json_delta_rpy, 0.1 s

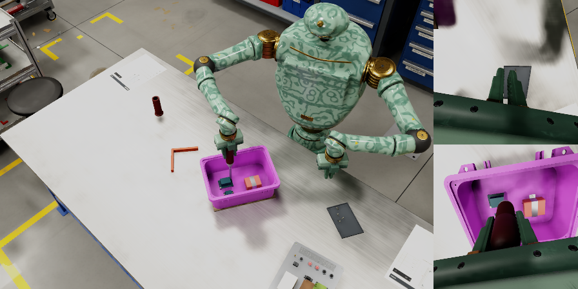R 521 -213 197, 0 0 -100, -71 70 0, 35. L 430 189 170, 0 0 -100, -50 87 0, 8. Base. Camera 1448 301 1521, -55 -34 -76, -47 88 -6

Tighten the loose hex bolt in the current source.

{"right": {"position": {"x": 0.1, "y": 0.4, "z": 1.7}, "grip": 0.20}, "left": {"grip": 0.08}}
